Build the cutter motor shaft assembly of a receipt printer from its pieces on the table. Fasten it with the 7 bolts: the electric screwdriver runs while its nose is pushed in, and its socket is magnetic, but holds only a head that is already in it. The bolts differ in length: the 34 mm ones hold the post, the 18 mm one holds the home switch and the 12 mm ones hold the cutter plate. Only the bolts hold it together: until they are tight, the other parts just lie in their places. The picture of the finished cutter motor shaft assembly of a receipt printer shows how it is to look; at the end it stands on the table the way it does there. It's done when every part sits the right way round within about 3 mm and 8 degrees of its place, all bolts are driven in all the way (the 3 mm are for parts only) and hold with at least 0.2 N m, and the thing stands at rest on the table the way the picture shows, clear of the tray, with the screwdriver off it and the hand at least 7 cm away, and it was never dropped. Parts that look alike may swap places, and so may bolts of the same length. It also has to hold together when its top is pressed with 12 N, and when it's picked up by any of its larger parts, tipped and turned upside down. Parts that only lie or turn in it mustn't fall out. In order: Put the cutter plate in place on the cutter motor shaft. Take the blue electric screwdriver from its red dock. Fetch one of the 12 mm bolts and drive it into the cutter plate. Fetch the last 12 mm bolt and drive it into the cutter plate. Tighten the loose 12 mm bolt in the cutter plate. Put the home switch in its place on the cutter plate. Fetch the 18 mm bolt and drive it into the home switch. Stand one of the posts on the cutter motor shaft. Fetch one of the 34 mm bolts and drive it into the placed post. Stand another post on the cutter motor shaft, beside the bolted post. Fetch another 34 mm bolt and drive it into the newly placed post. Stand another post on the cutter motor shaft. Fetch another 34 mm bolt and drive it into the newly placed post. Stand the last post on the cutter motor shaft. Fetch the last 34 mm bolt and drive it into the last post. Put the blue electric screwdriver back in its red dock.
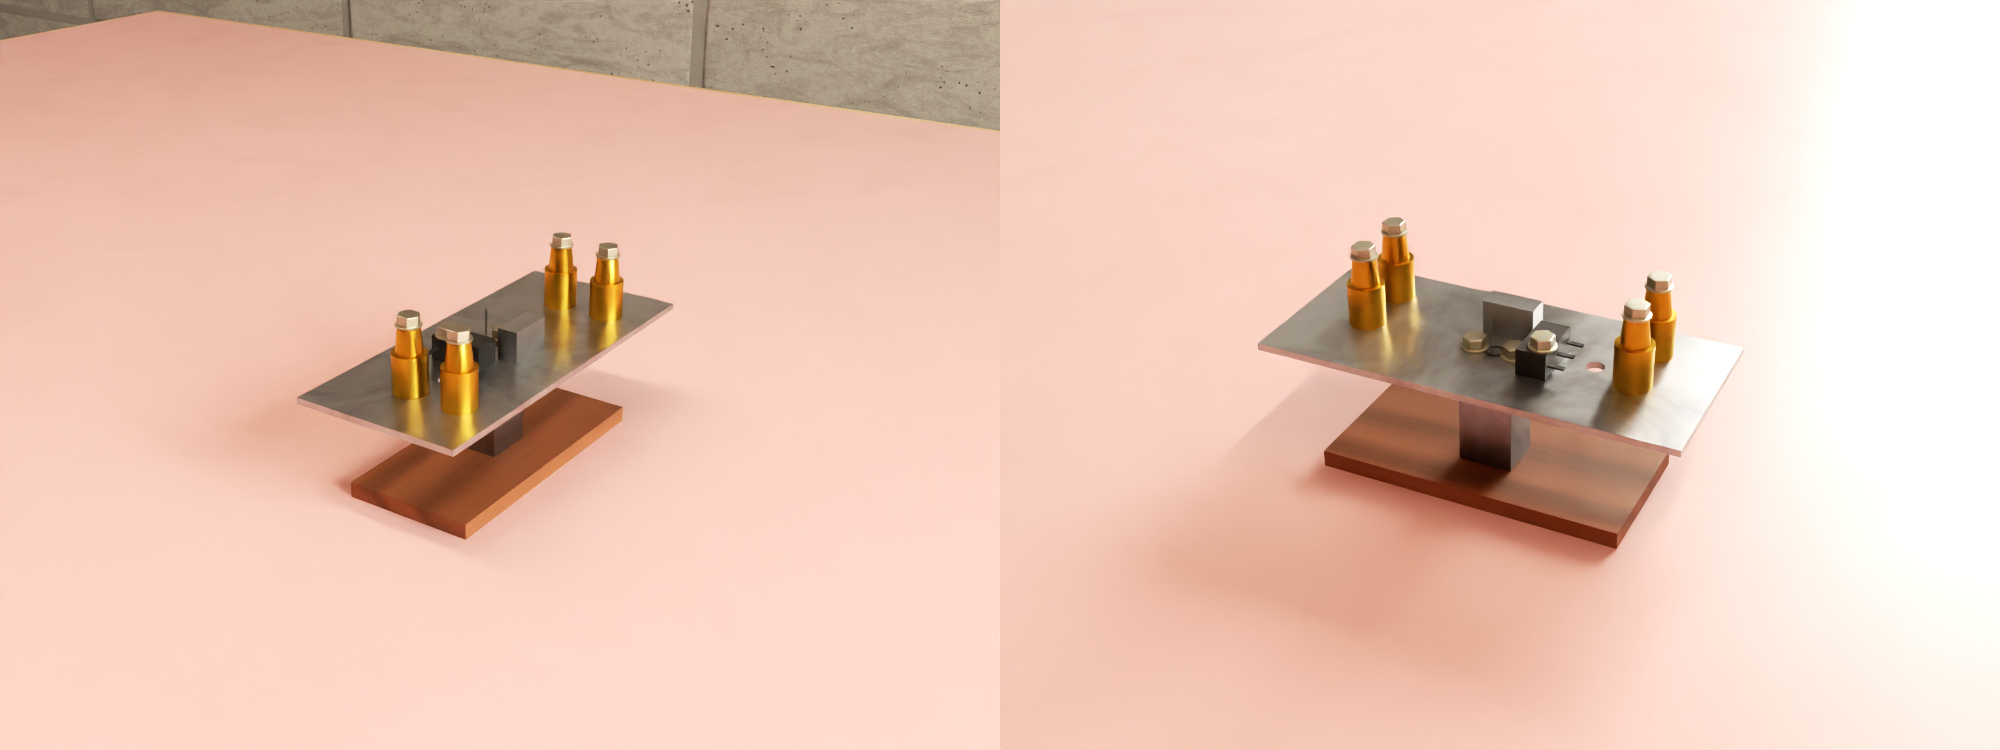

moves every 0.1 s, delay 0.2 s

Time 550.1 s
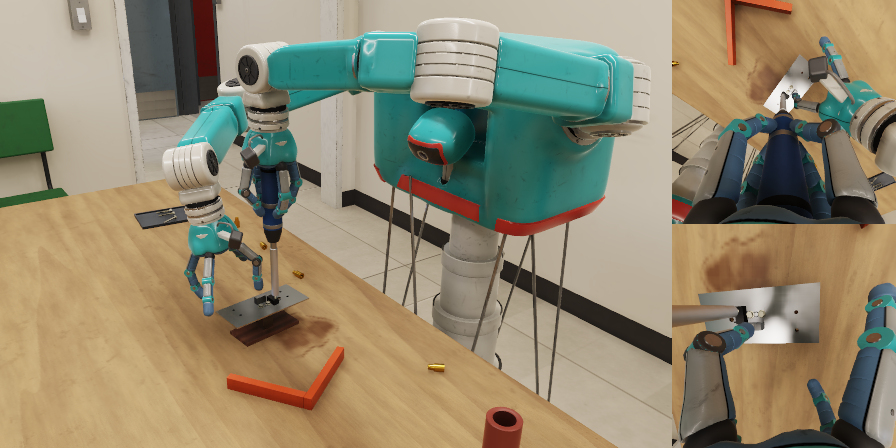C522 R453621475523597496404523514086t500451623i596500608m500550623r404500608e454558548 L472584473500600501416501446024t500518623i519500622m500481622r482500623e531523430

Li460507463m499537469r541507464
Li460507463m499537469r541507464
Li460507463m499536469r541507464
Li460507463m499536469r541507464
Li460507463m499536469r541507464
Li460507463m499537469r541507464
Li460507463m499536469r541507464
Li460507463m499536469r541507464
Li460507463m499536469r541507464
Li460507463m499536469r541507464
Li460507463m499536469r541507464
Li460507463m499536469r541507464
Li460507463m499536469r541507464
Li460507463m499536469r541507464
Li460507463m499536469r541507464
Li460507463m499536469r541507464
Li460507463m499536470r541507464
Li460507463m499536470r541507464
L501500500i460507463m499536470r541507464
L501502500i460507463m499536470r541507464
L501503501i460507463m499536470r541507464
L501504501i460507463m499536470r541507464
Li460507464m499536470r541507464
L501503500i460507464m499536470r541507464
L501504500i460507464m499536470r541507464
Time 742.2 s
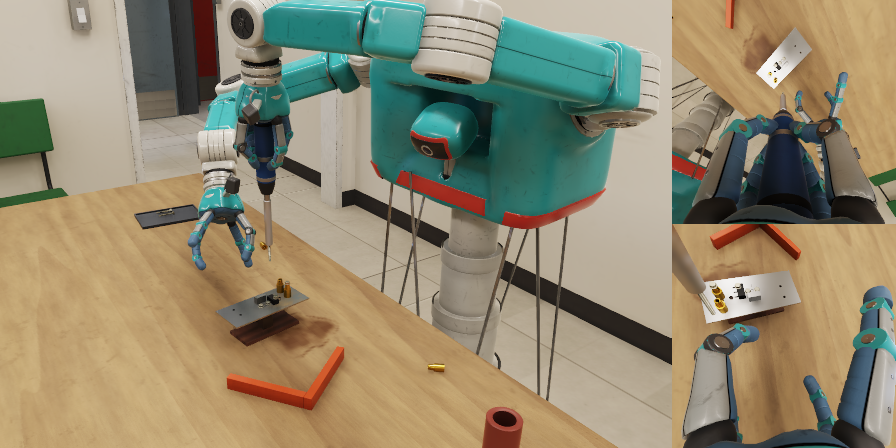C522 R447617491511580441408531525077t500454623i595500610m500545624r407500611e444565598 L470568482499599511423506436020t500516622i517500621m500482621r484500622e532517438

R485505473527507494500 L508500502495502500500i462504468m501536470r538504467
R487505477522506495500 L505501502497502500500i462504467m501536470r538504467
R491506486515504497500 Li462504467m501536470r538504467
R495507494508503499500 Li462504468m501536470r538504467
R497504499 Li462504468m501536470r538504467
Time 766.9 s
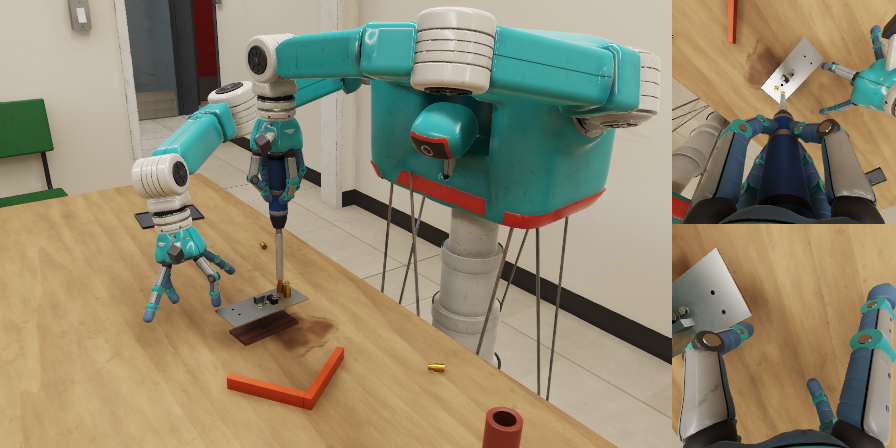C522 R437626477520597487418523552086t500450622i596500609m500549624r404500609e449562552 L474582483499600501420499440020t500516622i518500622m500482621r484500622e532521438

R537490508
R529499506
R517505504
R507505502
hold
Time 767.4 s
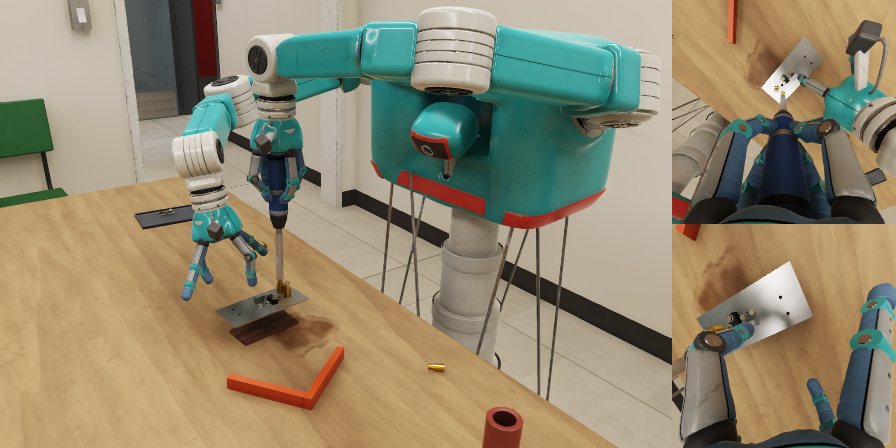C522 R453619480519597487418523552085t500450623i596500609m500549624r404500609e446560559 L474582483499600501420499440020t500516622i518500622m500482621r484500622e532521438

hold
hold
hold
hold
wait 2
R501498500
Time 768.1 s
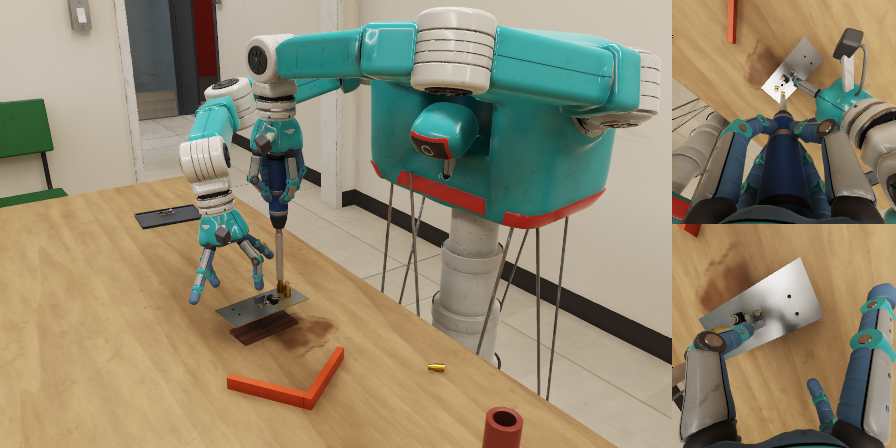C522 R455621481520597488418523552085t500450623i596500609m500549624r404500609e446561559 L474582483499600501420499440020t500516622i518500622m500482621r484500622e532521438

hold
hold
Li462500467
hold
hold
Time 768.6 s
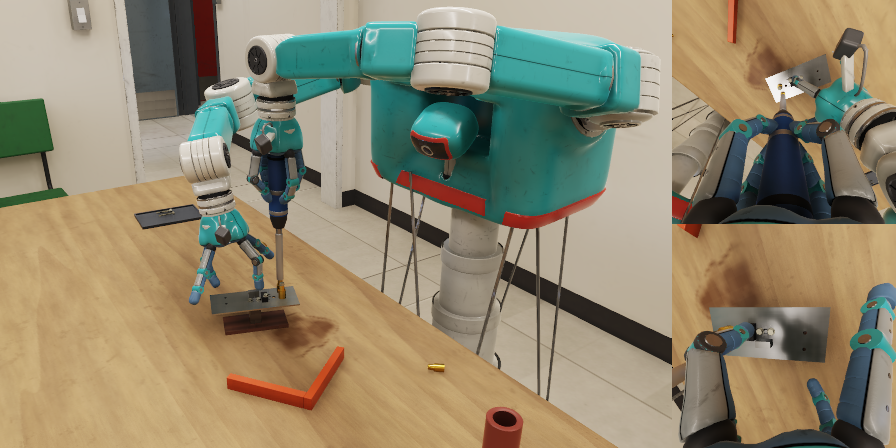C522 R455621481520597488418523552086t500450623i596500609m500550623r404500609e446561559 L474582483499600501420499440021t500516622i518500622m500482621r484500622e532521438

Lr538500466
Lm500538467r539500465
hold
R500500500
R500504501500501500500 Li462500468
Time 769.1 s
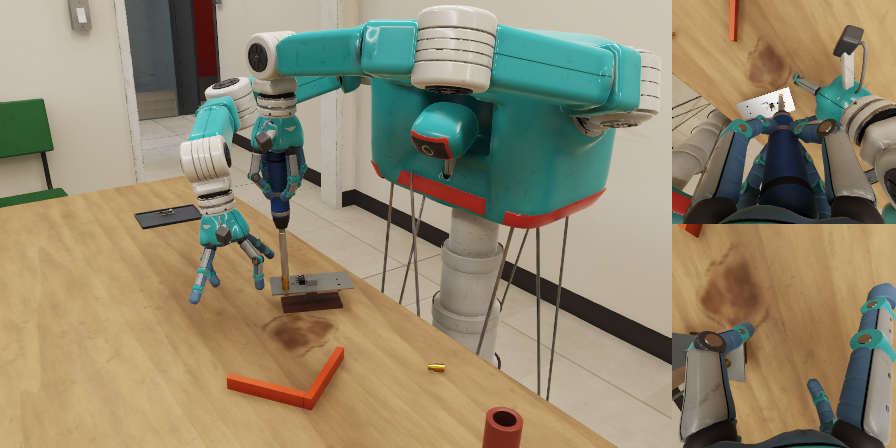C522 R455621481520597488418523552086t500450623i596500609m500550624r404500609e446561559 L474581483500600501420500440020t500515621i517500621m500482621r484500622e532521438

R500507502500502500500
R501507501500502500500
R500507500 L500504500
R500505500 L500498500
R500503500 L500491500
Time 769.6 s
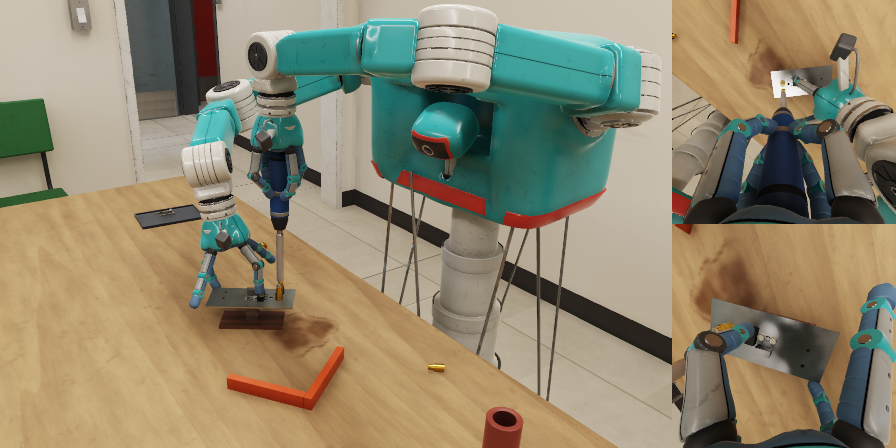C522 R455624481519597487419523554087t500450623i596500609m500551623r404500609e446563559 L474581483499600500420500440019t500514621i518500621m500482622r484500622e532520439

R501502501 L500487500
L501486500
hold
Rt500502500
hold
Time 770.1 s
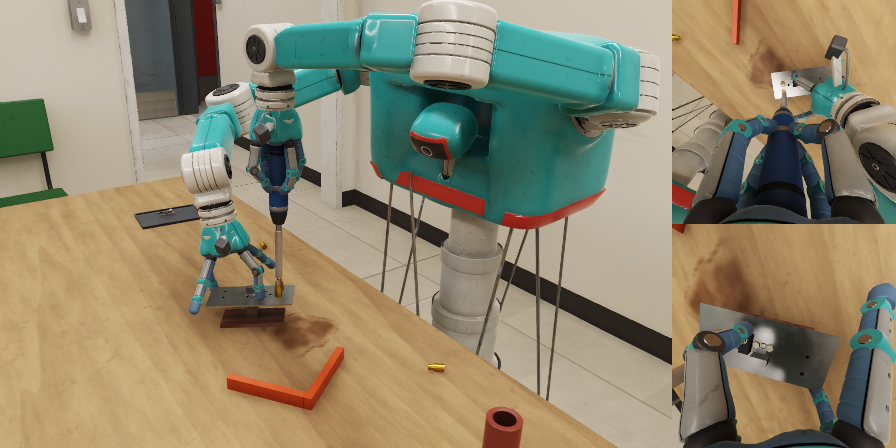C522 R455626481520597487419524554087t500449623i596500609m500550623r404500609e446564559 L474578483499600501420500440019t500514621i518500622m500482622r484500622e532519439

L500496501
hold
hold
hold
Rm500500499
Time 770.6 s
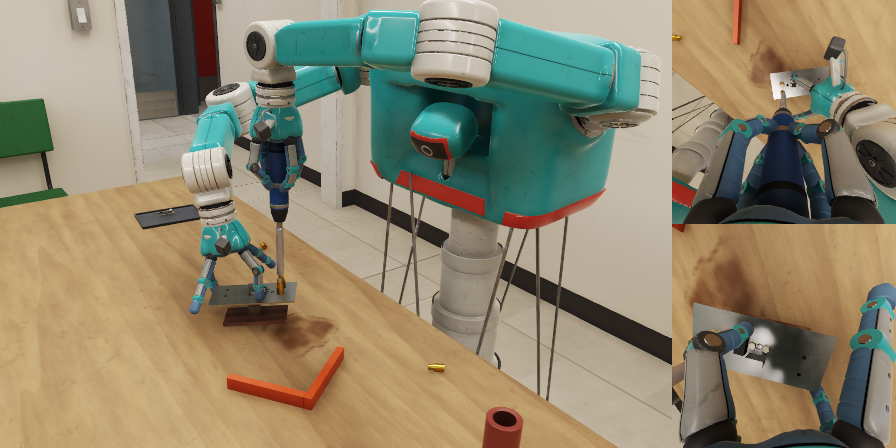C522 R455626481519597487419523554087t500450623i596500609m500550623r404500609e446564559 L474577483500600501420500440019t500514621i518500622m500482622r484500622e532518439

Rt500502500
Rt500502501
Rm500499500
Rt500502501
hold
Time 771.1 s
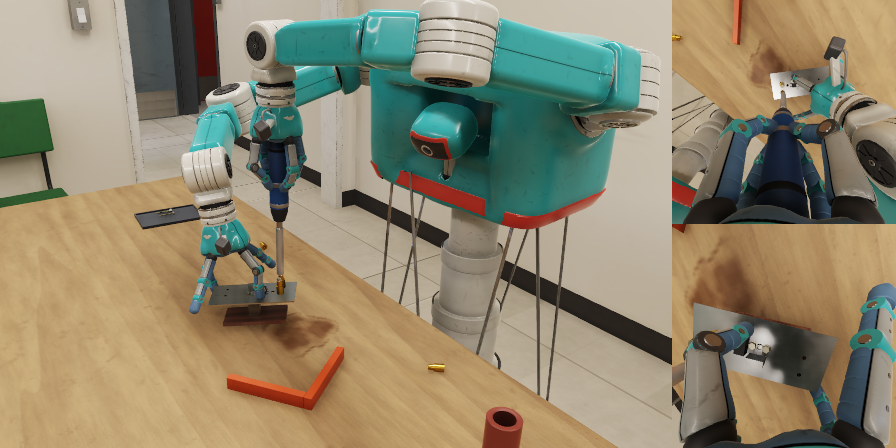C522 R455626481520597487419523554087t500450623i596500609m500550623r404500609e446564559 L474577483500600501420500440019t500514621i518500622m500482622r484500622e532518439

hold
hold
hold
Rt500503499
hold
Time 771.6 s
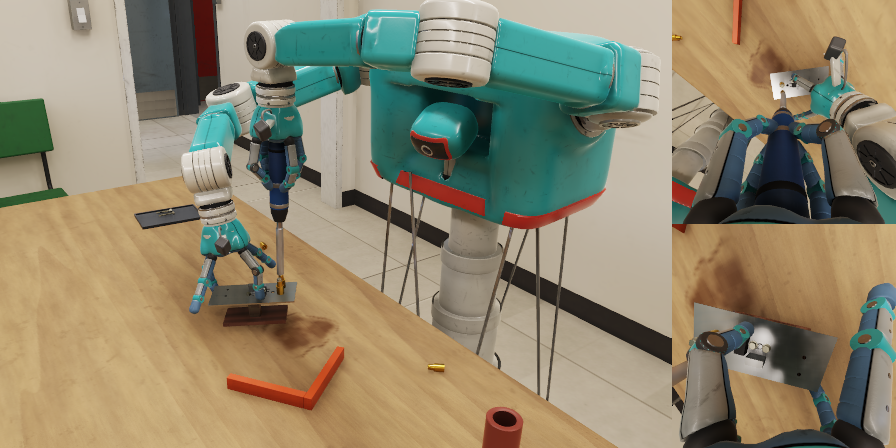C522 R455626481520597487419524554087t500450624i596500609m500550623r404500609e446564559 L474577483500600501420500440019t500514621i518500622m500482622r484500622e532518439

hold
hold
Rt500502500
Rm500498501
hold
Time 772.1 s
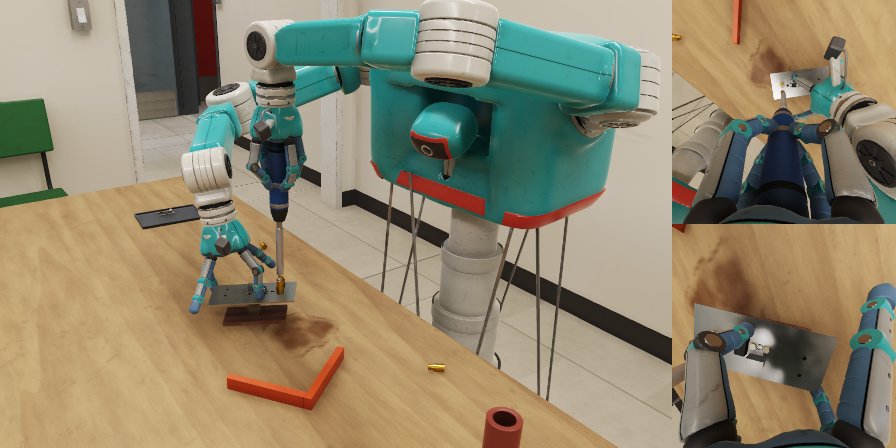C522 R455626481520597487419524554086t500451623i596500609m500550623r404500609e446564559 L474577483499600501420500440019t500514621i518500622m500482622r484500622e532518439

hold
hold
hold
hold
Rt500501501m500499500
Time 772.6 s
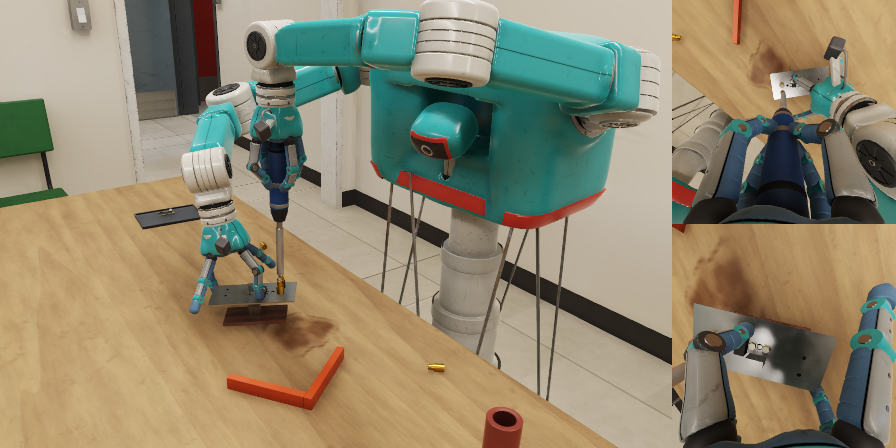C522 R455626481520597487419524554086t500451623i596500609m500550624r404500609e446564559 L474577483499600501420500440019t500514621i518500622m500482622r484500622e532518439

hold
hold
Rt500502500
hold
Rm500499499
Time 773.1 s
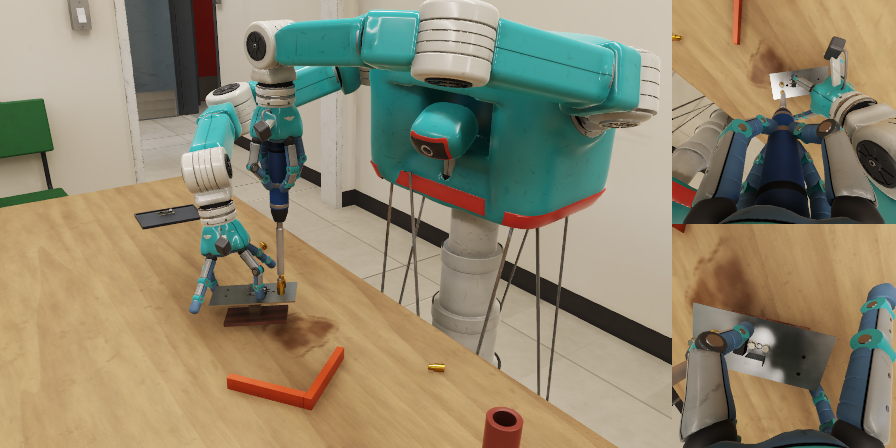C522 R455626481520597487419524554086t500450624i596500609m500550624r404500609e446564559 L474577483500600501420500440019t500515621i518500622m500482622r484500622e532518439

hold
hold
hold
hold
hold
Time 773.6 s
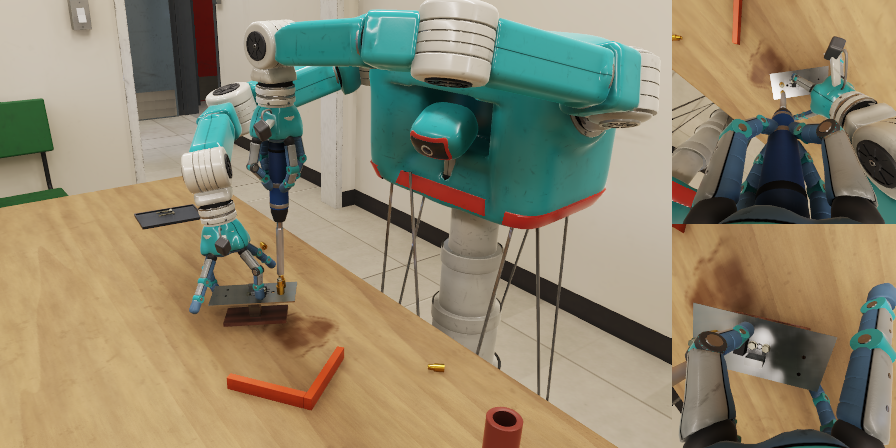C522 R455626481520597487419524554086t500450623i596500609m500549623r404500609e446564559 L474577483500600501420500440019t500515621i518500622m500482622r484500622e532518439

hold
hold
hold
Rm500500501
Rt500502499
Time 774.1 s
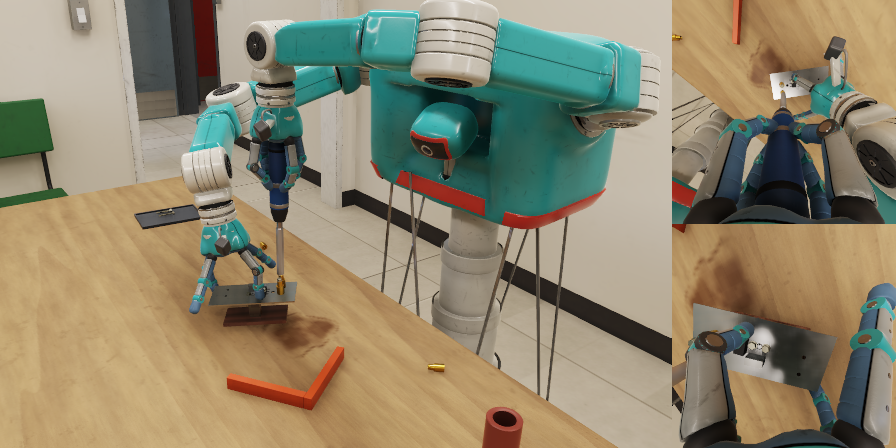C522 R455626481520597487419524554086t500450623i596500609m500549623r404500609e446564559 L474577483500600501420500440019t500515621i518500622m500482622r484500622e532518439

hold
hold
Rt500501500
hold
hold
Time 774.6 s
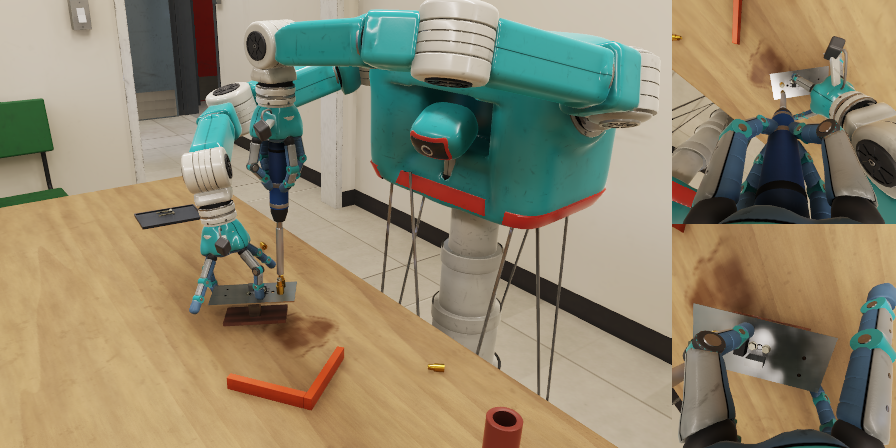C522 R455626481520597487419523554086t500451622i596500609m500550624r404500609e446564559 L474577483499600501420500440019t500515621i518500622m500482622r484500622e532518439

hold
Rt500501501
hold
hold
hold
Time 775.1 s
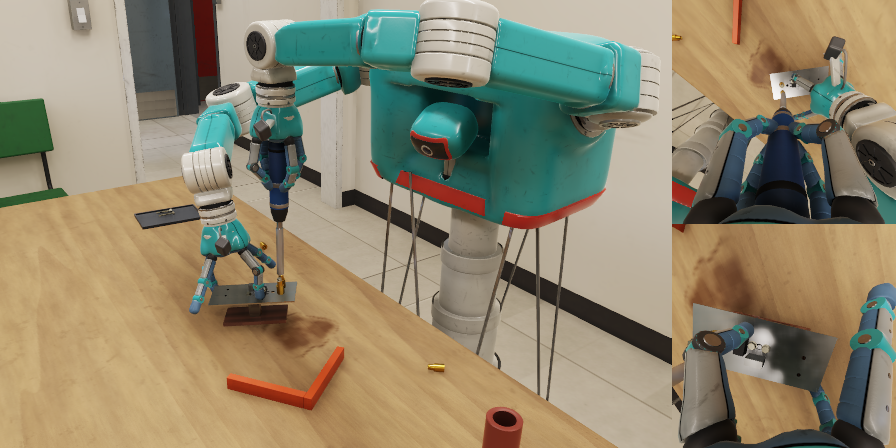C522 R455626481519597487419523554086t500450623i596500609m500550624r404500609e446564559 L474577483500600501420500440019t500515621i518500622m500482622r484500622e532518439

Rm500499500
Rt500505500i499500501m500493500r502500502
Rt500509500i496500503m500487499r505500504
Rt500510499i494500505m500487498
Rt500510499m500489499r505500504
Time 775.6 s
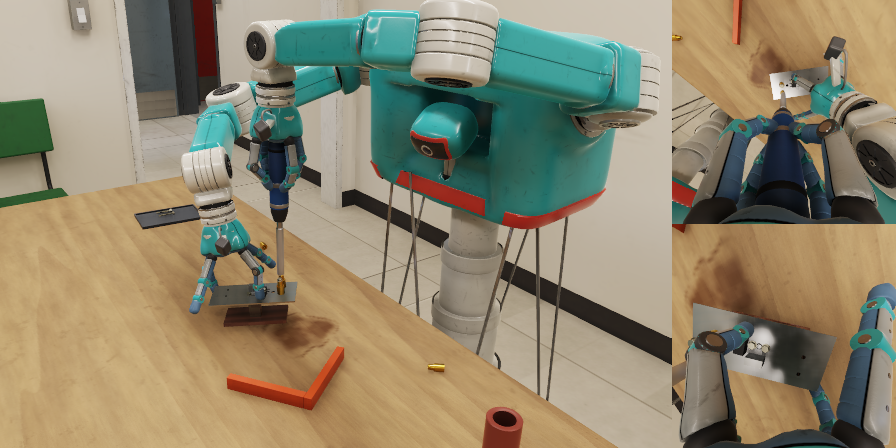C522 R455626481520597487419524554085t500450623i596500609m500549624r404500609e446564559 L474577483500600501420500440019t500515621i518500622m500482622r484500622e532518439

Rt500509499i495500504m500495499r505500504
Ri495500504m500496500r505500504
Ri495500503r506500504
Ri498500501m500498499r505500503
Rt500502500i501500499m500500499r503500502
